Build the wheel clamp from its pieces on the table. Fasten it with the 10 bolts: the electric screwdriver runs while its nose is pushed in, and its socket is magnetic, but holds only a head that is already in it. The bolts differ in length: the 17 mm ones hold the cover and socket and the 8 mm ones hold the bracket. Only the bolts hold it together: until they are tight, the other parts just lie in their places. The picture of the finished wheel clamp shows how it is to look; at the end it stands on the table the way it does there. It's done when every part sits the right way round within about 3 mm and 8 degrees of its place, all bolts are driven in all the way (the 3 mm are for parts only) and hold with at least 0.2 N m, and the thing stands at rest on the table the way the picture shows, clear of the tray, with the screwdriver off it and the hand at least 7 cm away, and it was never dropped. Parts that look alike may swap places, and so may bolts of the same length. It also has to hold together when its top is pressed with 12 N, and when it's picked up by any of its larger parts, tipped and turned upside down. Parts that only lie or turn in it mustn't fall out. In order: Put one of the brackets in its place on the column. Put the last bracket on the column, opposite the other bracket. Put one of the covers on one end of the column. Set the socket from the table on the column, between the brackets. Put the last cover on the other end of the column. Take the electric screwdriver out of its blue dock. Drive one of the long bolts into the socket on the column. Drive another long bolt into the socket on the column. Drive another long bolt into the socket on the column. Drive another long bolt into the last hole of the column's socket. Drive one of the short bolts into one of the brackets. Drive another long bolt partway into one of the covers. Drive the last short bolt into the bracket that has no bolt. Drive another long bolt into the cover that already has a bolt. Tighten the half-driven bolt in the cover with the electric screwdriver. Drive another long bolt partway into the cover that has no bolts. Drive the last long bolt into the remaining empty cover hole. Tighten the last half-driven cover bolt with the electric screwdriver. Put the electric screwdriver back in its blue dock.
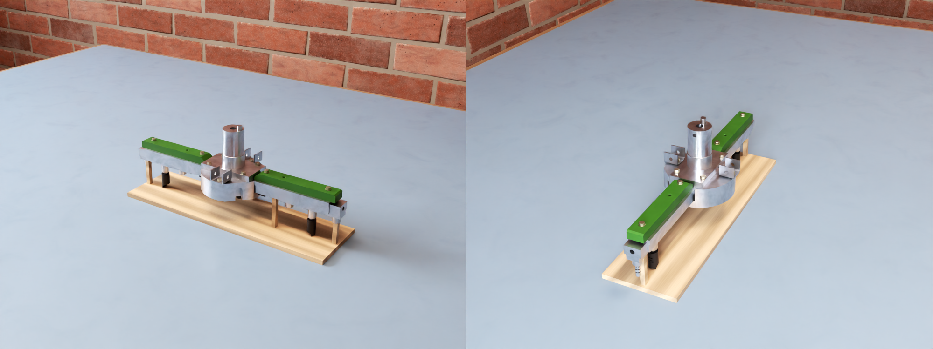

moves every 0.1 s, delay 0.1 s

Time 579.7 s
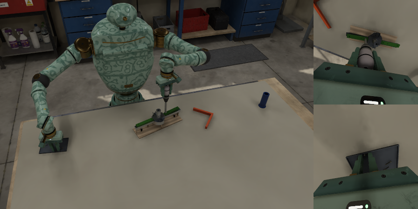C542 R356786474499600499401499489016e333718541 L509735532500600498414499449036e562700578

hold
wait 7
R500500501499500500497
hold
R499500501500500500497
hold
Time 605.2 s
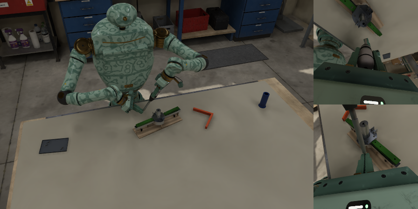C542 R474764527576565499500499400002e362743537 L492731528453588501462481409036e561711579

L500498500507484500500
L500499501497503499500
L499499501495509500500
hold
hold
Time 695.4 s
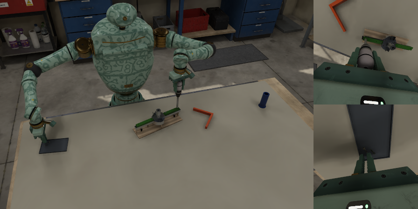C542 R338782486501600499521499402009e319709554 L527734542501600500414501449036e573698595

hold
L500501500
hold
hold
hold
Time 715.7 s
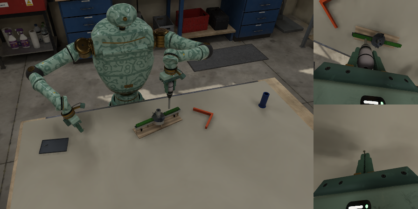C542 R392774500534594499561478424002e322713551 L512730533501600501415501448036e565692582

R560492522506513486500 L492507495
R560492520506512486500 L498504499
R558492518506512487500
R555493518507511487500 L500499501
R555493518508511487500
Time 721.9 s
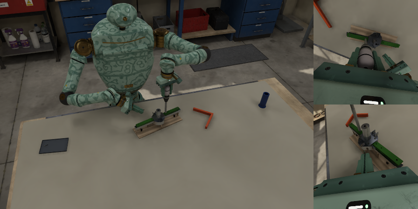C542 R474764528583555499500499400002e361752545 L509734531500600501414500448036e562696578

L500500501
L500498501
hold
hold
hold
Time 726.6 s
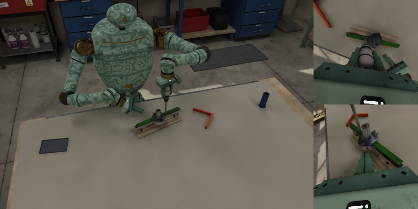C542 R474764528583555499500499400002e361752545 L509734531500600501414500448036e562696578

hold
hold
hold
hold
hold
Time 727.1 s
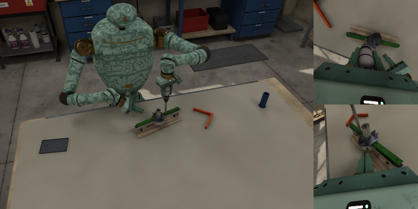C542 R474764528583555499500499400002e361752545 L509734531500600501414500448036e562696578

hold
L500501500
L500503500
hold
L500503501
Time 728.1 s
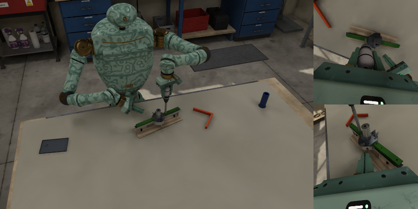C542 R474764528583555499500499400002e361752545 L509735531500600501414500448036e562696578

Le501496501
L500502500
hold
L500503500
hold
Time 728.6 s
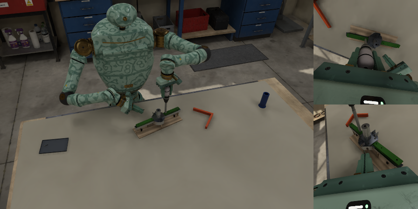C542 R474764528583555499500499400002e361752545 L509735531500600501414500448036e562695578

hold
hold
hold
L500503500
hold
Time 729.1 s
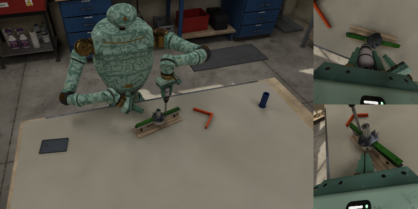C542 R474764528583555499500499400002e361752545 L509735531500600501414500448036e562695578

hold
hold
hold
hold
L500503501
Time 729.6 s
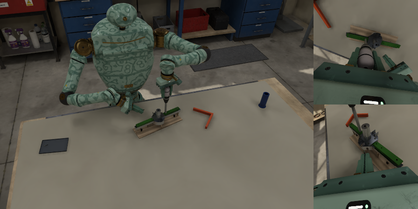C542 R474764528583555499500499400002e361752545 L509736531500600501415500448036e562696578

hold
hold
hold
L500503500
hold
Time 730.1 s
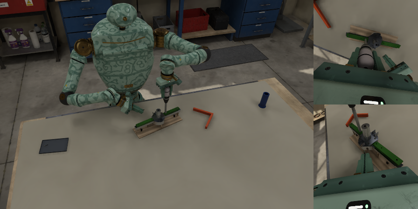C542 R474764528583555499500499400002e361752545 L509736531500600501415500448036e562696578

hold
hold
hold
hold
L500503500
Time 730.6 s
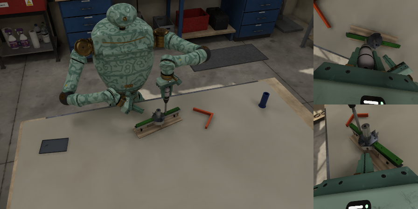C542 R474764528583555499500499400002e361752545 L509736531500600501415500448036e562696578

hold
hold
hold
hold
L500503501
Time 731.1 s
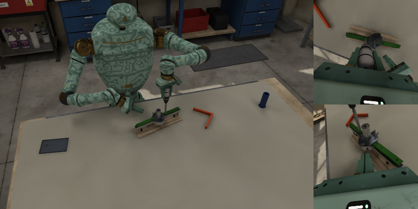C542 R474764528583555499500499400002e361752545 L509736531500600501415501448036e562696578

hold
hold
L501503500
hold
hold
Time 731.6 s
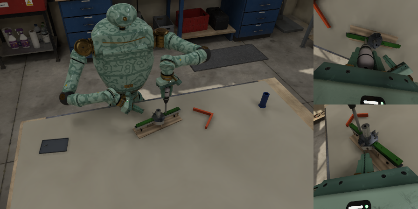C542 R474764528583555499500499400002e361752545 L509736531500600501414500448036e562696578

hold
hold
L500503500
hold
hold
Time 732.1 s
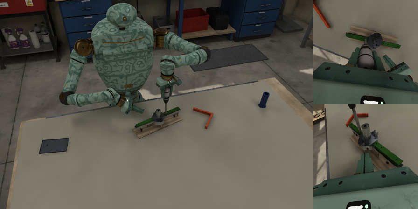C542 R474764528583555499500499400002e361752545 L509736531500600501415500448036e562696578

hold
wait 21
L500502500500498500500
L500499500500495500500
L500492500500494499500
L500481501
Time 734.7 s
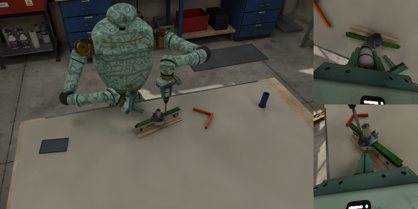C542 R474764528583555499500499400002e361752545 L509736531500600501416501445036e562696578

L500474500499499500500
L499475500
L499478500
L499474501
L495471501500504503500
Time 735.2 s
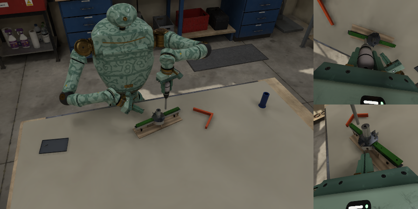C542 R474764528583555499500499400002e361752545 L509726531500600501418500443036e562688578

L488472499499510508500
L483483497497517514500
L479497496496524519500
L479510497494527522500
L481518498492526522500
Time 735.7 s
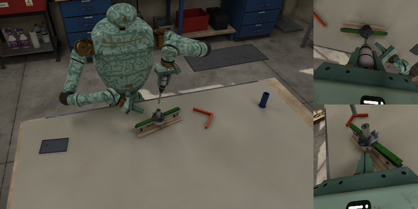C542 R474764528583555499500499400002e361752545 L502716530482598500408483464036e561689577

L487519499491521519500
L492514500493514513500
L495507500496508507500
L497502500
hold
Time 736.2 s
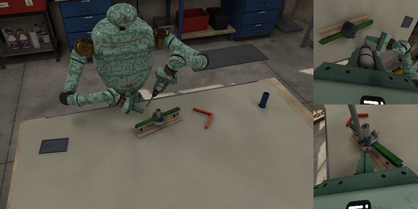C542 R474764528583555499500499400002e361752545 L496724529454589499411454498036e562709579

L500499501
hold
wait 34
L498502501
L496507502
L493512502
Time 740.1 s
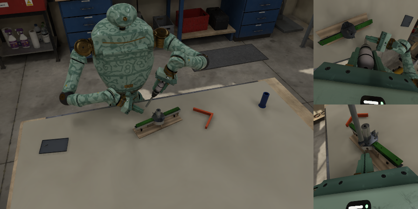C542 R474764528583555499500499400002e361752545 L495724529454589499411454499036e561709579

L492515501
L493512501
L495507501
R500498501 L497503500e496507499
L497503500
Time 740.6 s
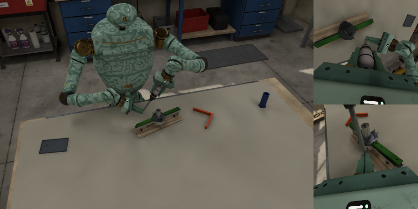C542 R474765528583556499500499400002e361752545 L492731529454589499411454499036e560714579

L497502501501498501500
L497501501503495501500
L498500502504493500500
L498500503504492501500
L499502503505491501500
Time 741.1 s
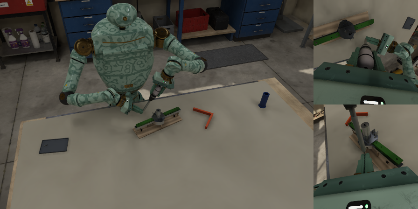C542 R474765528583556499500499400002e361751545 L492731529454589499411455492036e560714579

L500503502505491501500
L500502500505492501500
L500502499505492500500
L498501500505492500500
L498500500505491500500
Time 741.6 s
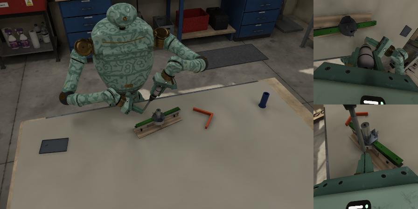C542 R474765528583556499500499400001e361751545 L492731529453588499414455475036e561713580

L498500501508486500500
L498501502512476500500
L499501502515470501500
L499500502517468501500
L499500501517468501500
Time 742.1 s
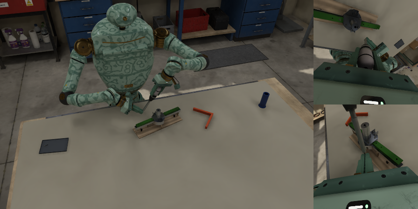C542 R474765528583556499500499400001e361751545 L492731529454589499429462441036e562710581

L499500501517468500500
L499501501517468501500
L499501501517468501500
L499500501510480500500
L499500500500499500500
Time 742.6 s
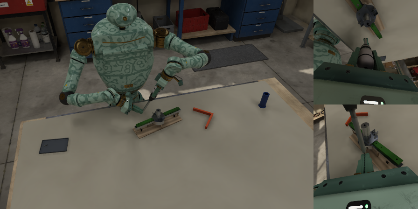C542 R474765528583556499500499400001e361751545 L492732529453588499470484406036e564704582

L499500500496508500500
L499501500497506500500
hold
hold
hold
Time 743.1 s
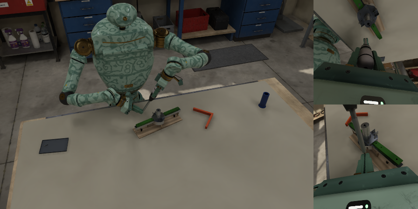C542 R474765528583556499500499400002e361751545 L492732529454589500473486405036e564704581

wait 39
R501498501500500499514
R501498501500500499508
hold
hold
hold
hold
hold
R496497500 L501495501
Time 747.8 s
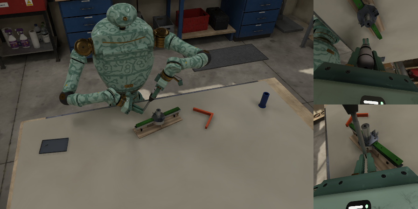C542 R474764528583556499500499400009e361752545 L492732529454589500473486405036e564704581

R491494500 L503492501499501499500
R478493496505504503500 L502489498497507495500
R464496491512509506500 L499487493494514490500
R453500486517513508500 L494488488492522485500
R448504483521517510500 L490490485491529480500
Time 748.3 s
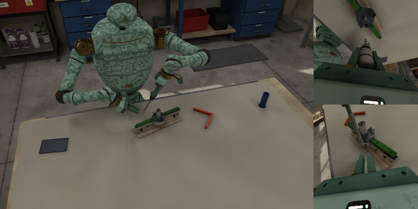C542 R466762526581559499494506400009e354748546 L493729528460592500463484409036e562700578

R447507482522520512500 L489492484492531479500
R447509482522521512500 L489492484494531480500
R448509482521522512500 L492498487496525484500
R448509480521523512500 L495506491498517489500
R446508480520524513500 L498510496499509494500
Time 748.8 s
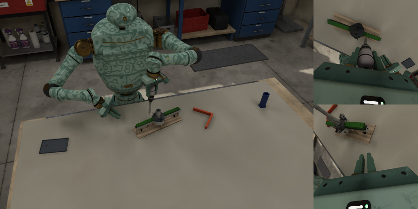C542 R438766517567574498456537418009e338739550 L488725520494600501419496442036e546689563

R443506481518525513500 L500509499
R440506480517526513500 L500505501
R440507479517528513500 L500501501
R442508479516529513500
R444509480514528513500
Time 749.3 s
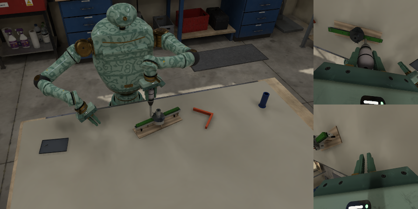C542 R411769508550586498422545456009e327727553 L487730519500600500414500448036e544692562

R445508481512528513500
R444507481510529513500
R441505481509531513500
R438504481509531513500
R438505479508532513500
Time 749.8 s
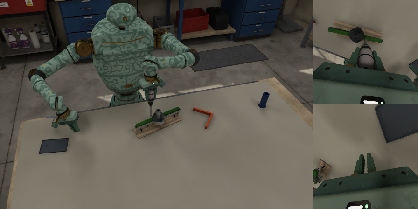C542 R378774497527596498405527518009e321719556 L487730519500600500414500448036e544692562

R441506478506531513500
R444507478504530513500
R448507479502529512500
R458510484501523510500
R468514489501517508500
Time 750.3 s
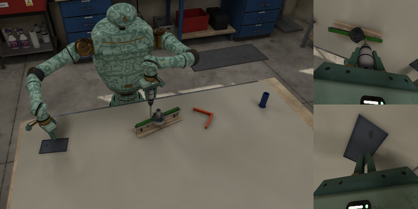C542 R351776487507600500423506564009e322717554 L487730519500600500414500448036e544692562

R483514494500509505500
R494510497
R500506499
hold
hold
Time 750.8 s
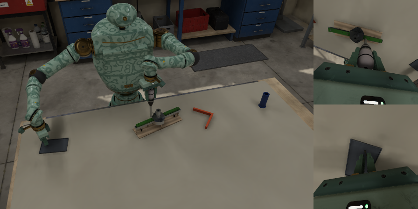C542 R340782483498600500438499579009e324719552 L487730519500600500414500448036e544692562

hold
hold
hold
hold
hold
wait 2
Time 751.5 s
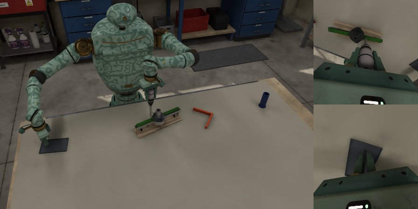C542 R341782483498600500438499579009e324719552 L487730519500600500414500448036e543692562

hold
hold
hold
hold
hold
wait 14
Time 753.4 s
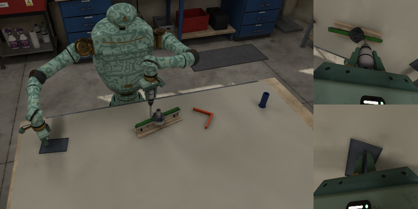C542 R341782483498600500438499579009e324719552 L487730519500600500414500448036e543692562

hold
hold
hold
hold
hold
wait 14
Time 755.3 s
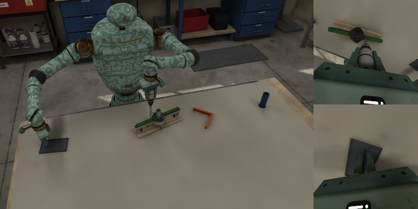C542 R341782483498600500438499579009e324719552 L487730519500600500414500448036e543692562

hold
L500499501
L501500500
L502502500
L501502500
L500502501
L500501501
L500502501
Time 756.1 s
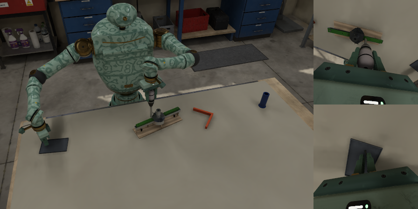C542 R341782483498600500438499579009e324719552 L488731518500600500415500448036e544693562

L500503501
L500503501
L500501501
L499500501
hold
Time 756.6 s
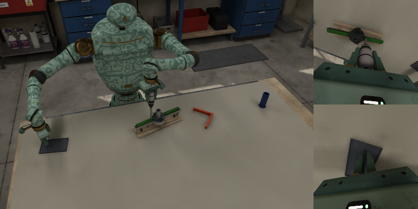C542 R341782483498600500438499579009e324719552 L488733518500600500414500448036e544694562

hold
L500499500
L500500501
L500501501
L500498501
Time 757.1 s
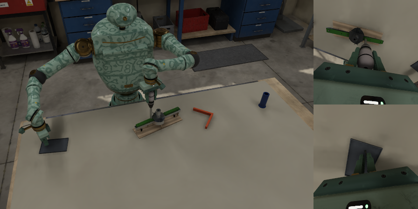C542 R341782483498600500438499579009e324719552 L488734518500600500414500448036e544695562

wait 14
L500499501
L500500501
L501500501
L501501501
L502501501
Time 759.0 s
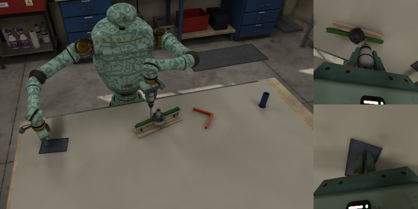C542 R341782483498600500438499579009e324719552 L488734519500600500414500448036e544695562

L500500501
L499500501
L498500500
L499500499500501500500
hold
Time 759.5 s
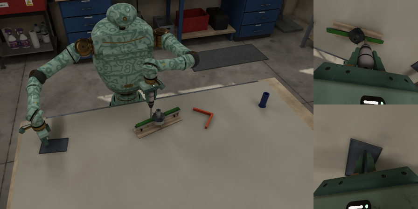C542 R341782483498600500438499579009e324719552 L488734519500600501414500448036e544695562

L500500501
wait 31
L500500500
L500501500
L500502500
L500503500
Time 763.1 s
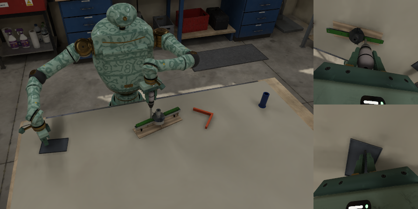C542 R341782483498600500438499579009e324719552 L488734519500600501414500449036e544695562

L500503500
hold
L501502501
hold
hold
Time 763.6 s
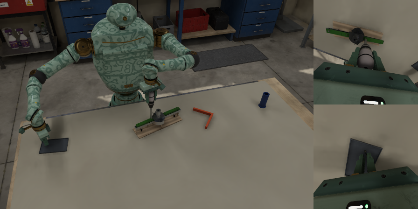C542 R340782483498600500438499579009e324719552 L488734519500600500414500449036e544695562

hold
L501503500
L500503500
hold
hold
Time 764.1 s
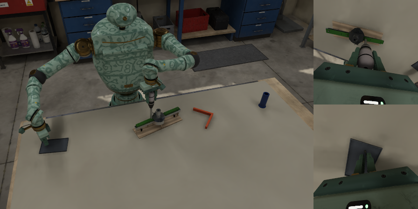C542 R341782483498600500438499579009e324719552 L488735519499600500414500449036e544696562

hold
hold
hold
hold
hold
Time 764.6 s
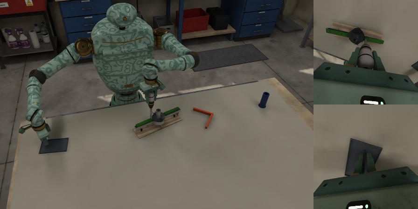C542 R341782483498600500438499579009e324719552 L488735519500600500414500449036e544695562

hold
hold
hold
hold
hold
